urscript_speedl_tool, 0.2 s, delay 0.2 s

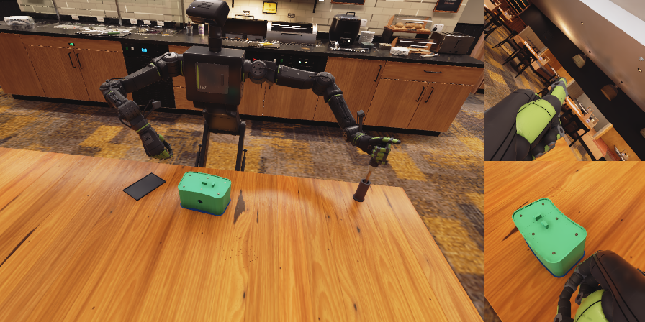R -258 597 847, 45 78 43, 33 31 -89, 0, tips 18 40 106, 19 50 108, 7 43 69, -10 41 62, -21 39 57. L 503 487 728, -46 -7 -88, -88 13 45, 0, tips 55 -100 78, 22 -38 74, 5 -35 72, -11 -33 71, -29 -46 78. Base. Camera 748, 3 59 80, 100 -5 0

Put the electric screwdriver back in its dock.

speedl(in_tool([0.000, 0.000, 0.000, 0.00, 0.00, 0.00]), a=5) # right
rq_move(255) # right
set_thumb([0.000, 0.000, 0.000]) # right
set_index([0.000, 0.000, 0.000]) # right
set_middle([0.000, 0.000, 0.000]) # right
set_ring([0.000, 0.000, 0.000]) # right
set_little([0.000, 0.000, 0.000]) # right
speedl(in_tool([-0.025, -0.001, 0.000, 0.00, 0.00, 0.00]), a=5) # left
rq_move(255) # left
set_thumb([0.000, 0.000, 0.000]) # left
set_index([0.000, 0.000, 0.000]) # left
set_middle([0.000, 0.000, 0.000]) # left
set_ring([0.000, 0.000, 0.000]) # left
set_little([0.000, 0.000, 0.000]) # left
set_base([0.000, 0.000, 0.00])
